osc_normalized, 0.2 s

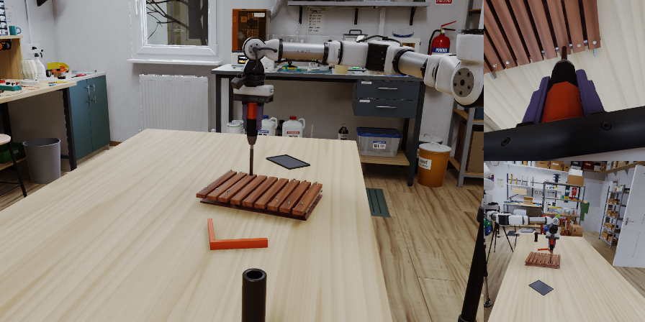R 773 -288 199, 0 1 -100, 97 -23 0, 31. Base. Camera 604 1042 494, 14 -95 -29, -99 -15 1

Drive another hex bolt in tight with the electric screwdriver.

[0.022, -0.005, 0.080, 0.000, 0.000, 0.000, 1.00, 0.000, 0.000, 0.000]
